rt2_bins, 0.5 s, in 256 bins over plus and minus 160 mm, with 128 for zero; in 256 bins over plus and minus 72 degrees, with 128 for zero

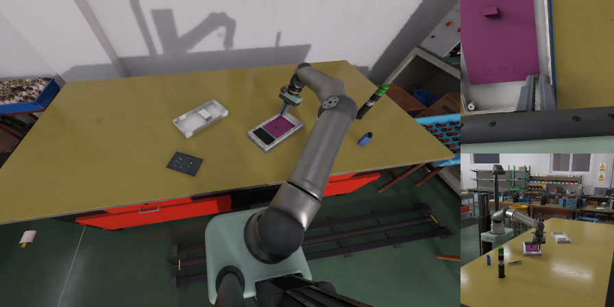R 629 -268 39, -12 21 -97, 88 47 -1, 6. Base. Camera 2 139 643, 55 -9 -83, -16 -99 0

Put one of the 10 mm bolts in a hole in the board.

0 128 127 129 128 128 128 254 128 128 128
